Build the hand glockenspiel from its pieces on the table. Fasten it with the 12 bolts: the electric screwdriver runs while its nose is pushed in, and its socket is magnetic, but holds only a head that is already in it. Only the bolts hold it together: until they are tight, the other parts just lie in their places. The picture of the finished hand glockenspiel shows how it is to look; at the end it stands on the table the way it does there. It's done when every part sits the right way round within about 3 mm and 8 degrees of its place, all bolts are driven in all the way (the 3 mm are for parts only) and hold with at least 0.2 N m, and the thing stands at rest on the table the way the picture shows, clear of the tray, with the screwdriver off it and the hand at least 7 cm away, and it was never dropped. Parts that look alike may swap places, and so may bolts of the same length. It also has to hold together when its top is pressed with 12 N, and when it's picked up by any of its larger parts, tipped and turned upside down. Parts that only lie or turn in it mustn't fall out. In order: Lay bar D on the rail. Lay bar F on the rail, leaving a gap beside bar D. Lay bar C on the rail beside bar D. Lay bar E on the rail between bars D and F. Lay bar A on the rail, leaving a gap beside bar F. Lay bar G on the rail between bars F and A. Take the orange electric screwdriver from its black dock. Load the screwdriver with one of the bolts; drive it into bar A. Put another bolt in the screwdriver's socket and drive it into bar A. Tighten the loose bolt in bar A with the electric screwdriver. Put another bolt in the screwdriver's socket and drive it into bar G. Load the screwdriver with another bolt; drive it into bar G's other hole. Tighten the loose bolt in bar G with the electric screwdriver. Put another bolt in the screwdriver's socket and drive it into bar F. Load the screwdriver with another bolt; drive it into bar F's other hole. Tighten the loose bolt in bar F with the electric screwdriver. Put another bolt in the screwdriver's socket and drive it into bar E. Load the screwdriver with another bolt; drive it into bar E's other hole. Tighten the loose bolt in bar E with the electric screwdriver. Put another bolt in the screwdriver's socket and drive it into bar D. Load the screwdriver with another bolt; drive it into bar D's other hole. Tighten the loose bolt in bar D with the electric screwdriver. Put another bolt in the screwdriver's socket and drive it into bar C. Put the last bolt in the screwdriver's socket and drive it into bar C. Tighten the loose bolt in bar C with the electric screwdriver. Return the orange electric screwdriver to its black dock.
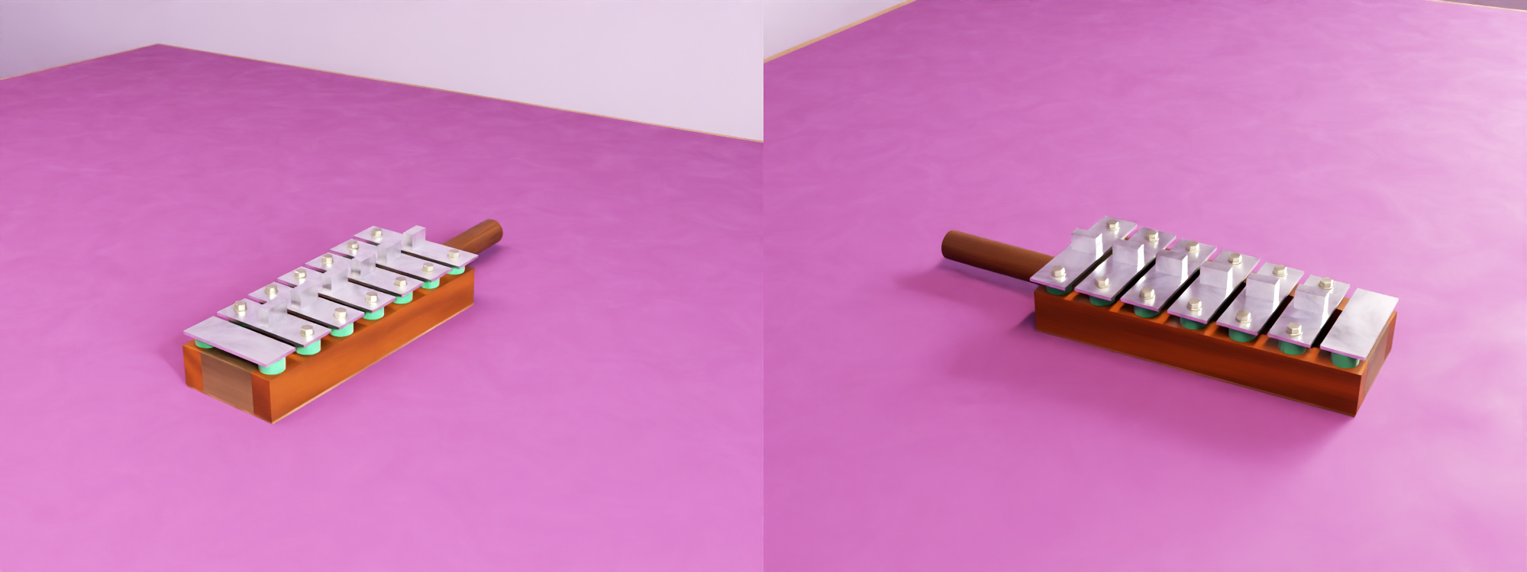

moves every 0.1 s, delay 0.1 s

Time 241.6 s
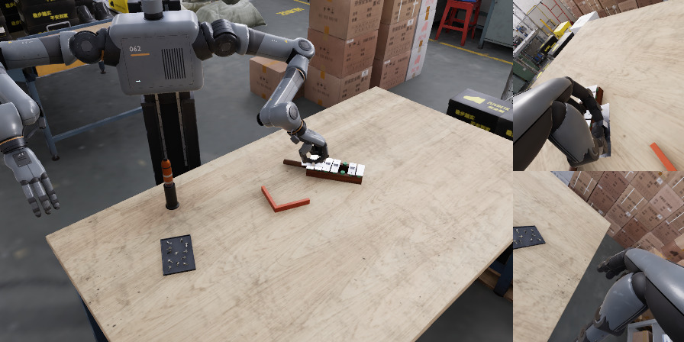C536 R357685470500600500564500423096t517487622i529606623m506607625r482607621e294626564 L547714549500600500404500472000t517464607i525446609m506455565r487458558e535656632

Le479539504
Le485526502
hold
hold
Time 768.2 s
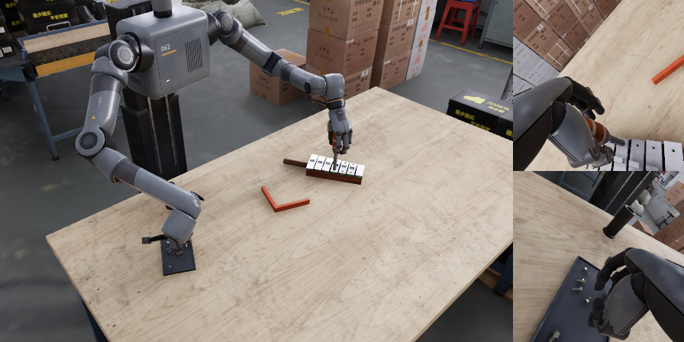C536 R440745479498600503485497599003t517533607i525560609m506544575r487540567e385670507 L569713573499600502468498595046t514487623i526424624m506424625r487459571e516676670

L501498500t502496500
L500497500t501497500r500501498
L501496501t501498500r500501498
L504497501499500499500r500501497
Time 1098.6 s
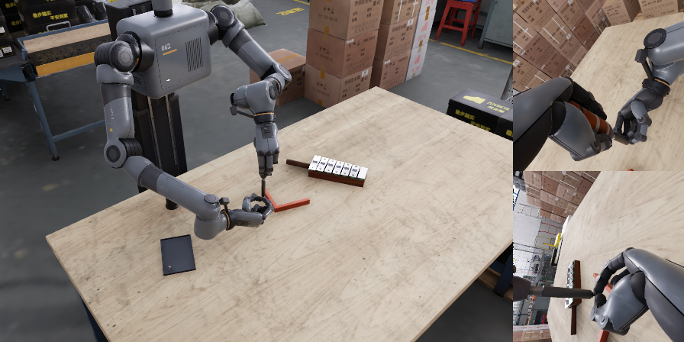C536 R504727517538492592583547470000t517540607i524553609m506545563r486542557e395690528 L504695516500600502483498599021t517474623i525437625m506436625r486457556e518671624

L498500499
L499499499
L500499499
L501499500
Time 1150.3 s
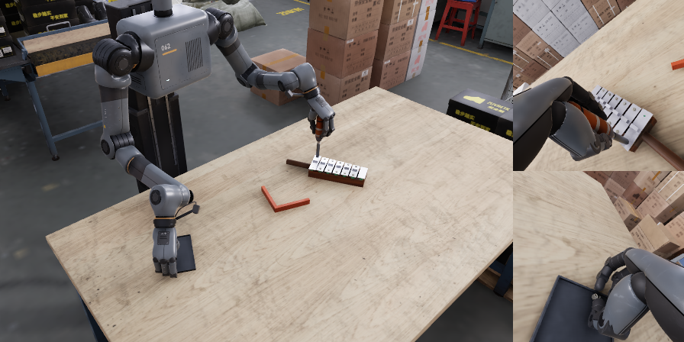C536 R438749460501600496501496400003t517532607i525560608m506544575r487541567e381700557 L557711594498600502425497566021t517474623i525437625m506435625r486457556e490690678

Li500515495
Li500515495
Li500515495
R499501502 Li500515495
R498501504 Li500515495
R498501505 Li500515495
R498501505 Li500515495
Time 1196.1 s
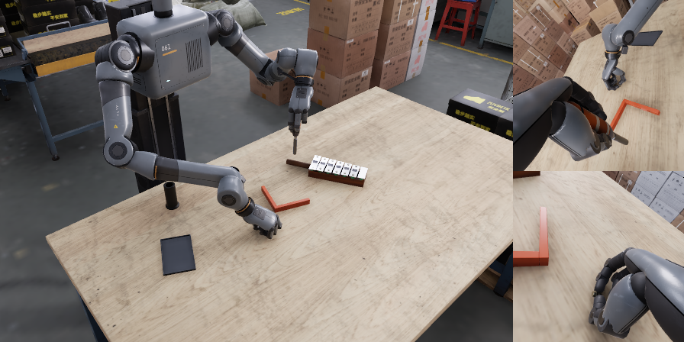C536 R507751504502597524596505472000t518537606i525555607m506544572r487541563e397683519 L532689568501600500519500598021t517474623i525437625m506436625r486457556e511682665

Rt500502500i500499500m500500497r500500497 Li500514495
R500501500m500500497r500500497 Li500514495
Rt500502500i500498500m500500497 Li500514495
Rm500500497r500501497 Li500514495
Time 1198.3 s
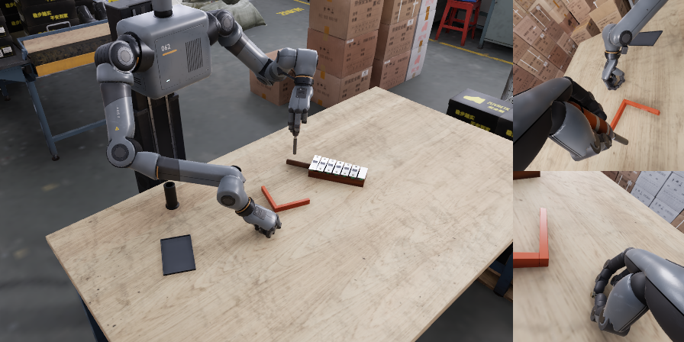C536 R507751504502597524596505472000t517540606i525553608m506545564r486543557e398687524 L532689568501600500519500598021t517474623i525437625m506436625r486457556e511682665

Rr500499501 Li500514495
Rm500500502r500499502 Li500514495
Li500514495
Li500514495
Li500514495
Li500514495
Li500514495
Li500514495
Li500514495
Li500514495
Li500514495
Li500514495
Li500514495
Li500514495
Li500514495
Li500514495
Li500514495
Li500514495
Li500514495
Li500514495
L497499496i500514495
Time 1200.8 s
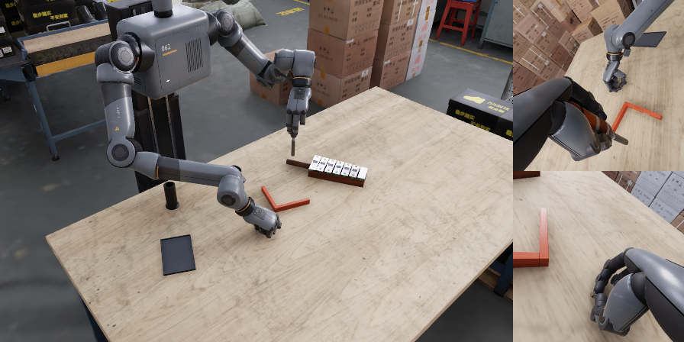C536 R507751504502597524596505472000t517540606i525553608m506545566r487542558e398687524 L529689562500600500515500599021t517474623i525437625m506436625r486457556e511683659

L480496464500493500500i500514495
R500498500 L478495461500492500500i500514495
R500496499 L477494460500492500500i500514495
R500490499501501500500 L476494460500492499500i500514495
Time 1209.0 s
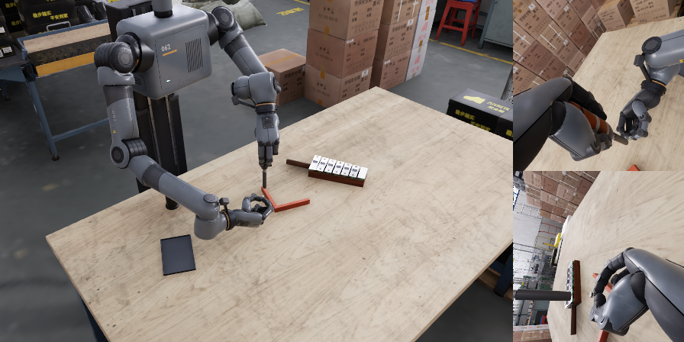C536 R504727517538491592583547470000t518539607i524553608m506545566r487542558e397693533 L505689519500600502486498599021t517474623i525437625m506436625r486457556e508680622

L498506495i500514495
L498508493501500500500i500514495
L497509493i500514495
L498508495i500514495
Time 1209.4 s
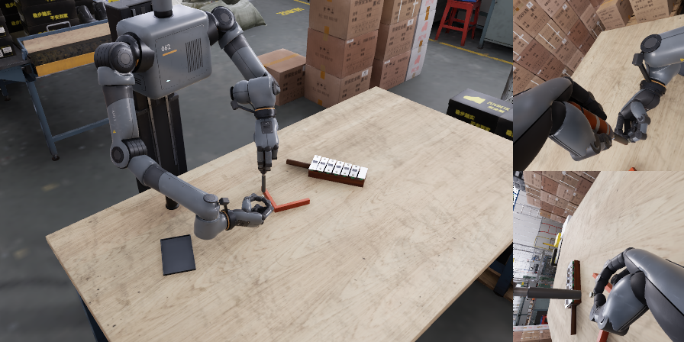C536 R504727517538491592583547470000t518539607i524553608m506545566r487542558e397693533 L504693516500600503486497599021t517474623i525437625m506436625r486457556e507680621

L499507498500500500500i500514495
L499505500i500514495
L500503501i500514495
L501501500i500514495
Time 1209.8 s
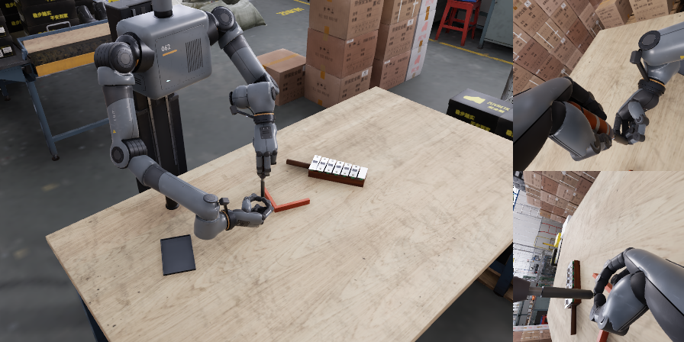C536 R504727517538492592583547470000t518539607i524553608m506545566r487542558e397693533 L503695515500600503486497599021t517474623i525437625m506436625r486457556e506680621

L502501499i500514495
L501500500i500514495
L500499503i500514495
L499499503i500514495
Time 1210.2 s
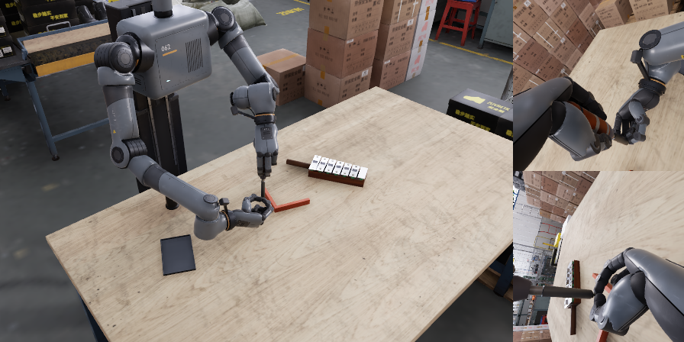C536 R504727517538491592583547470000t518540607i525553608m506545566r487542558e398693533 L504696515499600503486496599021t517473623i525437625m506436625r486457556e506680621

L498500502i500514495
Rt501503499i500496497m500500499r500500499 L497500500i500514495
Rm500500498 L498499499i500514496
L499499498i500514495
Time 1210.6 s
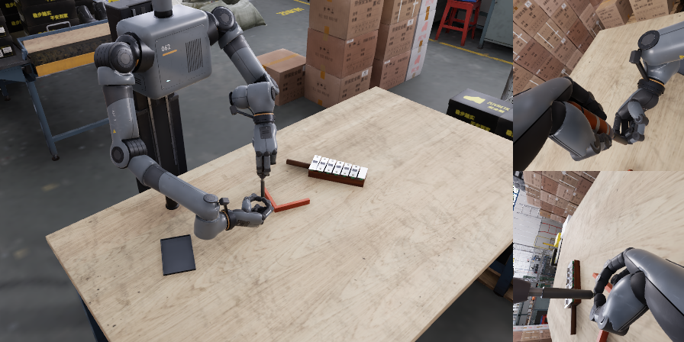C536 R504727517538491592583547470000t518540607i525553608m506545565r487542558e397693533 L503695516500600503486497599021t517473623i525437625m506436625r486457556e506680621

Ri500496498 L501499498i500514495
Rm500500501r500500501 L502499499i500514495
L502499500i500514495
L501500501i500514495
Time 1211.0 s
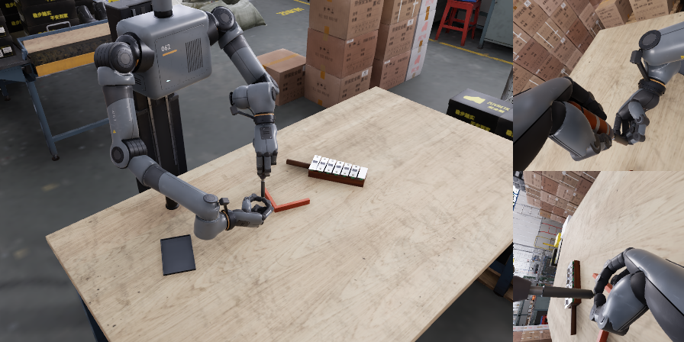C536 R504727517538491592583547470000t518540607i525553608m506545565r487542558e397693533 L504695515500600504486496599020t517474623i525437625m506436625r486457556e506680621

Rt500502499m500500501 L500499502500501500500i500514495
L499499502500508500500i500514495
L499500501500516500500i500514495
Rt501503499i500496497m500500499r500500499 L499500501500523500500i500514495
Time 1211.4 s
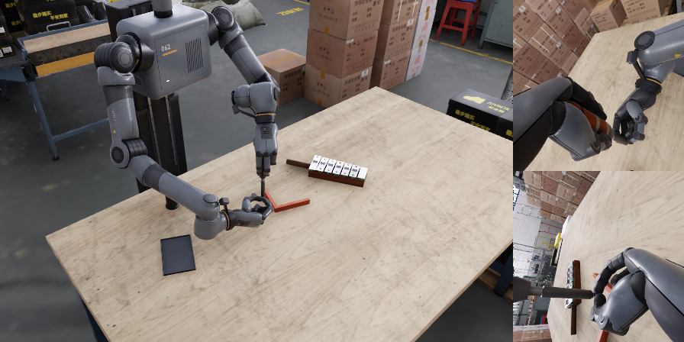C536 R504727517538491592583547470000t518540607i524553608m506545566r487542558e397693533 L503695516500600504498496600020t517473623i525437625m506436625r486457556e508679621

L499499501500529500500i500514495
Rm500500498 L500499501500532500500i500514495
Rr500501499 L500499501500532500500i500514495
L500498501499530500500i500514495
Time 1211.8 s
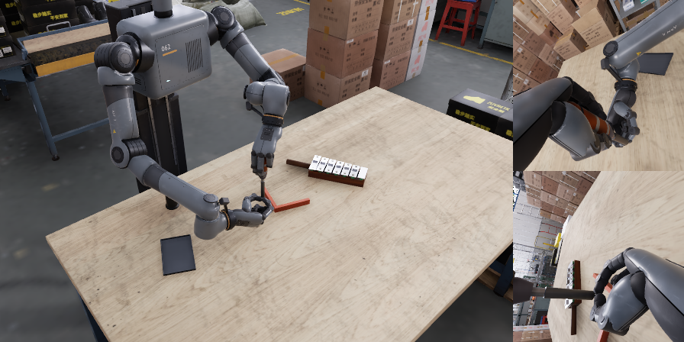C536 R504727517538491592583547470000t518540607i524553608m506545564r486543557e397693533 L503696516502600504543496590021t517473623i525437625m506436625r486457556e513674620

Rm500500501r500500501 L500498500499524501500i500514495
L500499500500504500500i500514495
Rm500500502 L500499500500483500500i500514496
Rr500499501 L500499500500470500500i500514496
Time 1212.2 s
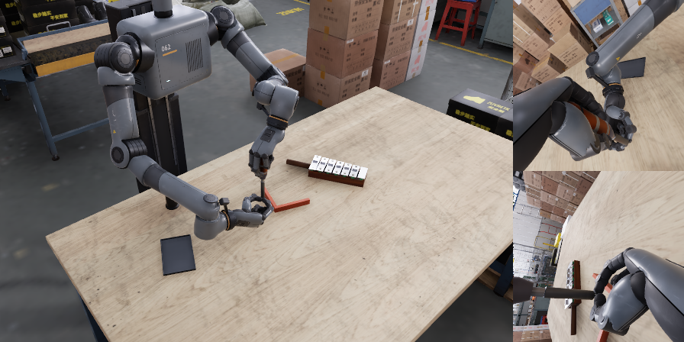C536 R504727517538491592583547470000t518540607i524553608m506545565r487543558e397693533 L503696516502600503550496587021t517473623i525437625m506435625r486457556e513673619

L500500500500465500500i500514496
L500500499500464500500t503467487i500515495
L500501499500464499500i500515495
L499500499500465499500i500515495
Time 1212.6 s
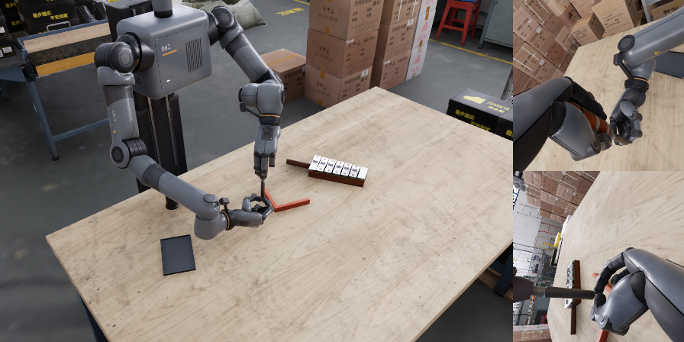C536 R504727517538491592583547470000t518540607i525553608m506545566r487542559e397693533 L504696515499600504498496600021t516473623i525437625m506435625r486457556e509679622

L499500500500468499500i500514495
L500500500500476499500i500514495
Rt501502500 L500500500500485500500i500514495m500518492
L500500500500499500500i500514495
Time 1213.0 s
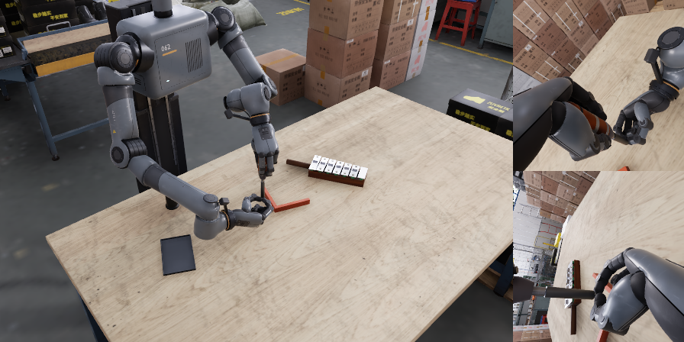C536 R504727517538491592583547470000t518540607i525553608m506545566r487542559e397693533 L503696515498600503462497592020t516473623i525437625m506435625r486457556e504681620

L500500500501511499500t505466487i500514495
L501499501500514499500i500514495
L501499502500514500500i500514495
L499499502500511500500i500514495
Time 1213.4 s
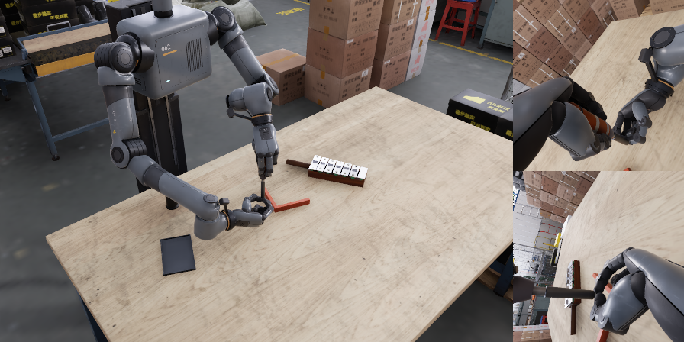C536 R504727517538491592583547470000t518540607i525554609m506545566r487542559e397693533 L504696515499600503479497598020t516473623i525437625m506435625r486457556e506680621

L498500501500508500500i500514495
L498500500i500514495
L499499499i500514495
L500499499i500514495
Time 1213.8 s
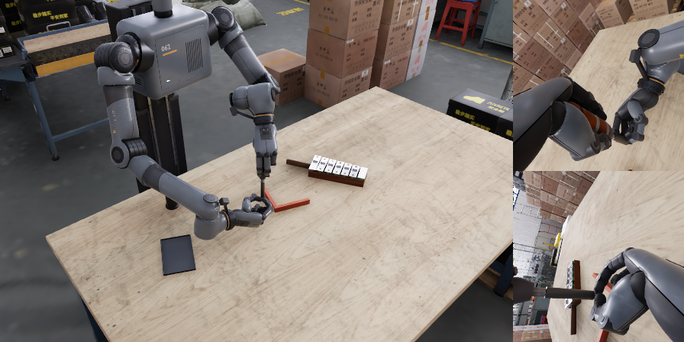C536 R504727517538491592583547470000t518540607i525553609m506545566r487542559e397693533 L503696515500600503486497599021t516473623i525437625m506435625r486457556e507680621

Li500514495
L500500500i500514495
L500500501i500514495
L500499501i500514495
Li500514495
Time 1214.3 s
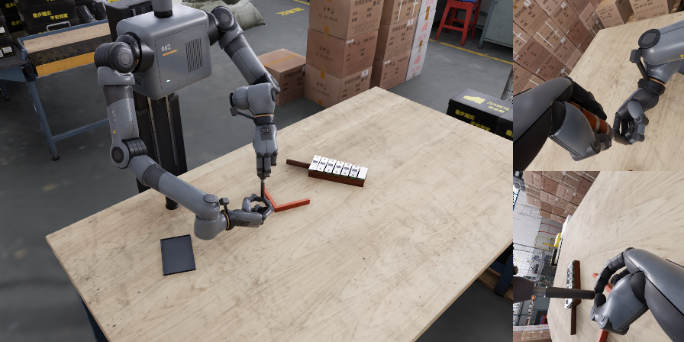C536 R504727517538491592583547470000t518540607i525554609m506545566r487542559e397693533 L503696515499600504486496599020t516473623i525437625m506435625r486457556e507680621

Li500514495
Li500514495
Li500514495
Li500514495
Li500514495e482511496
Li500514495
Li500514495
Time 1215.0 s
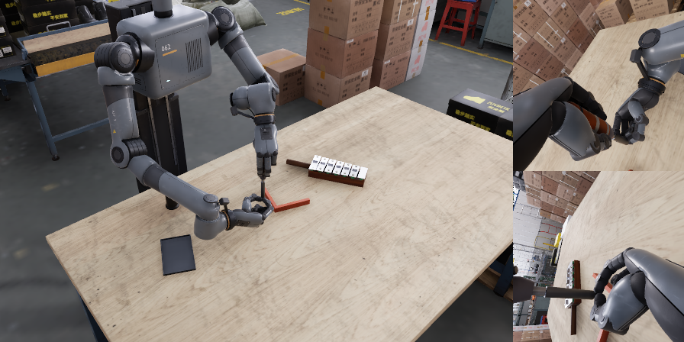C536 R504727517538491592583547470000t518540607i525553609m506545566r487542559e397693533 L503696515499600503486497599020t516473623i525437625m506435625r486457556e503683620

Li500514495
Li500514495
Li500514495
Li500514495
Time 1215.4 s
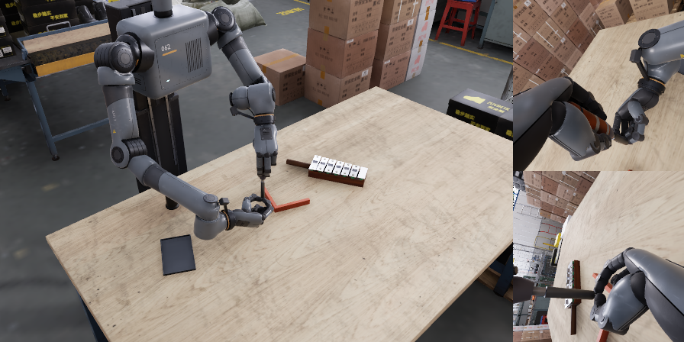C536 R504727517538491592583547470000t518540607i525554609m506545566r487542559e397693533 L503696515499600503486497599021t516473623i525437625m506435625r486457556e503683620

Li500514495
Li500514495
Li500514495
Lt505466486i500514495
Li500514495
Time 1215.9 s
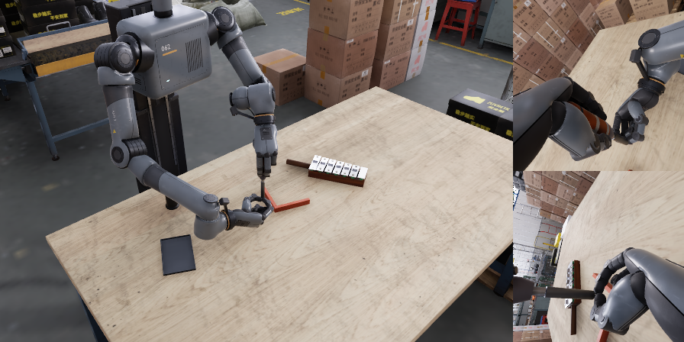C536 R504727517538491592583547470000t518540607i525553609m506545566r487542559e397693533 L503696515499600503486497599020t516473623i525437625m506435625r486457556e503683620

Li500514495
Li500514495
Li500514495
R500501500 Li500514495
R500503500t501501500i500496498 Li500514495
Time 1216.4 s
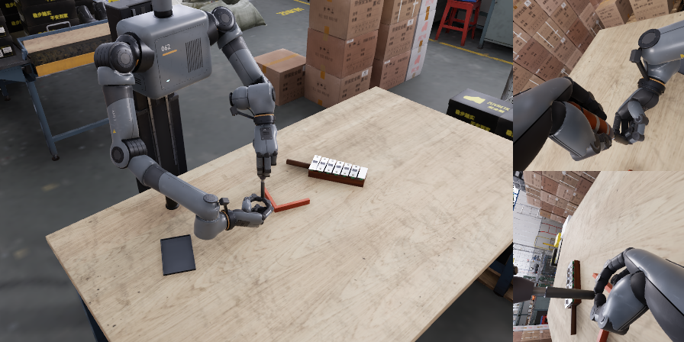C536 R504727517538491592583547470000t518540607i525553609m506545566r487542559e398693533 L503696515499600503486496599021t517473623i525437625m506435625r486457556e503683620

R500504500i500497498 Li500514495
R499505500m500499501 Li500514495
R498506499r500500501 Li500514495
R498505497m500499502 Li500514495
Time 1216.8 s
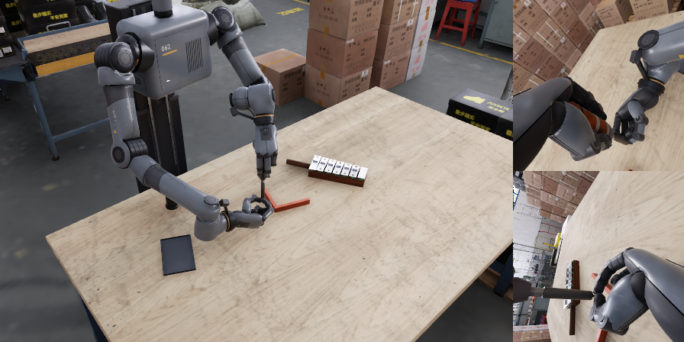C536 R504729517538491592583547470000t518540608i524553608m506544566r487542559e399693533 L503696515499600503486496599021t517473623i525437625m506435625r486457556e503683620

R498503494t499502499i500499500r500500501 Li500515495
R498502495m500500501r500500501 Li500515495
R501499502 Li500514495
Li500514495
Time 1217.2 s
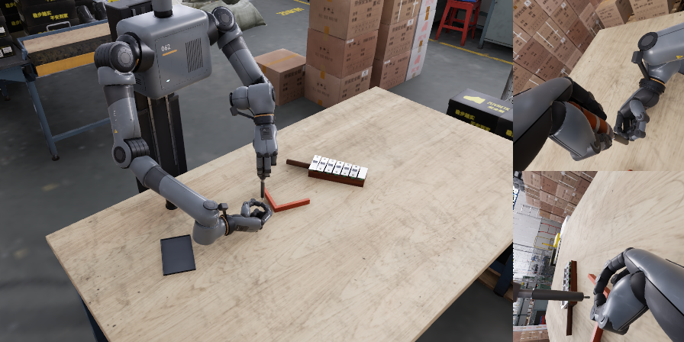C536 R503731515538491592583547470000t517541607i524552608m506544568r487542560e399692532 L503696515499600504486496599020t517473623i525437625m506435625r486457556e503683620

Li500514495
Li500515495
Li500515495
Li500514495
Rm500500501 Li500514495
Li500514495
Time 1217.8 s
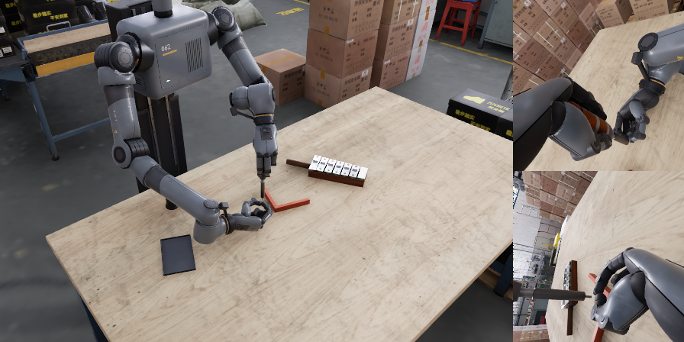C536 R504730516538491592583547470000t517541607i524552608m506544569r487542560e399692532 L503696515499600504486496599021t517473623i525437625m506435625r486457556e503683620

Li500515495
Li500515495
Li500514495
Li500514495
Li500514495
Li500515495
Li500515495
Rr500499501 Li500514495
Li500514495
